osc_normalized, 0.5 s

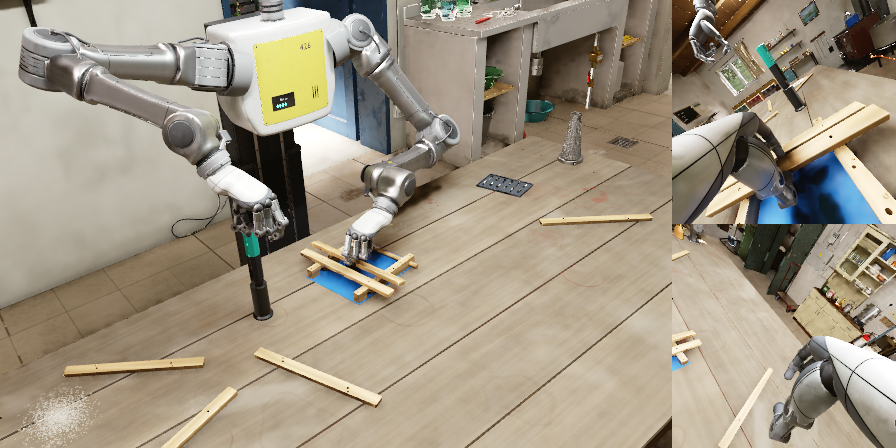R 577 -402 304, 0 0 -100, 91 42 0, 22, tips 15 24 122, 17 78 123, 7 47 81, -11 43 71. L 450 -86 33, 3 -30 -95, -22 93 -30, 9, tips 17 -33 121, 18 -68 123, 7 -49 68, -11 -47 60. Base. Camera 1450 -844 876, -71 50 -50, 61 79 -7

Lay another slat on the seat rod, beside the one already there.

[0.000, 0.000, 0.000, 0.000, 0.000, 0.000, 0.57, 0.000, 0.000, 0.000, 0.000, 0.000, 0.000, 0.000, 0.000, 0.000, 0.000, 0.000, 0.000, -0.004, 0.003, -0.010, 0.000, 0.000, 0.000, 1.00, 0.000, 0.000, 0.000, 0.000, 0.000, 0.000, 0.000, 0.000, 0.000, 0.000, 0.000, 0.000, 0.000, 0.000, 0.000]
